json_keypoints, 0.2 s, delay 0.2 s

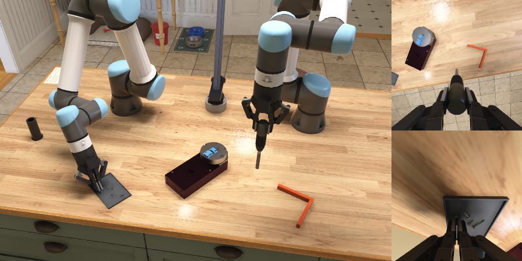R 575 -362 31, 26 32 -91, -78 63 0, 2. L 564 195 365, 0 0 -100, 18 98 0, 30. Camera 1408 142 1025, -76 -13 -64, -16 99 -1
{"right": {"points": [544.3, -399.8, 140.3, 583.6, -368.9, 30.6, 566.6, -355.0, 30.6]}, "left": {"points": [564.7, 194.3, 485.1, 569.0, 219.2, 365.1, 559.9, 170.0, 365.0]}}

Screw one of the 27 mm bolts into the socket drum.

{"right": {"points": [544.1, -398.3, 158.8, 582.4, -366.7, 49.1, 566.9, -354.1, 49.1]}, "left": {"points": [564.6, 194.4, 485.8, 566.1, 204.6, 365.8, 562.5, 184.9, 365.8]}}
